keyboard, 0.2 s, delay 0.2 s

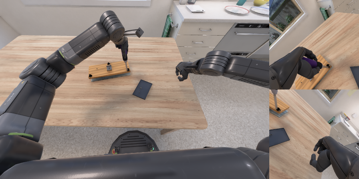R 260 416 351, 0 100 0, -6 0 100, 2, tips 18 34 107, 18 60 108, 7 43 74, -10 40 66, -21 39 60. L -59 352 480, 0 100 1, -7 1 -100, 21, tips 18 -27 123, 23 -63 125, 5 -64 125, -10 -44 56, -22 -42 51. Base. Head -3 53. Camera 559, 0 85 53, 100 0 0

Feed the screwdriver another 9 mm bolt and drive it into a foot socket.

L> r3 x15 thumb -1 0 0 index 0 -1 0
